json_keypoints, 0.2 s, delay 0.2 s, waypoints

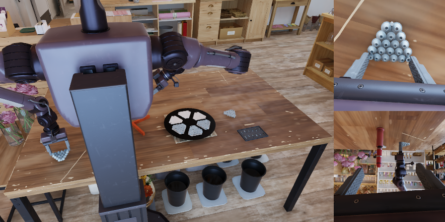R 401 -163 1048, 0 82 -57, -99 -6 -10, 100. L 313 311 799, 0 0 -100, -20 98 0, 77. Base. Camera -641 -59 1644, 80 -17 -58, -21 -98 -1
{"right": {"points": [400.2, -262.2, 1115.6, 460.3, -159.6, 1053.4, 341.3, -166.9, 1041.9]}, "left": {"points": [312.9, 310.8, 918.6, 303.4, 358.3, 798.7, 322.3, 263.5, 798.5]}, "base": [0.0, 0.0, 0.000]}

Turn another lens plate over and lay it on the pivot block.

{"right": {"points": [411.4, -226.8, 1093.3, 465.3, -104.4, 1083.4, 358.2, -119.9, 1032.3]}, "left": {"points": [320.5, 303.7, 990.3, 314.4, 334.5, 866.6, 325.6, 248.8, 875.2]}, "base": [0.0, -0.3, 0.000]}
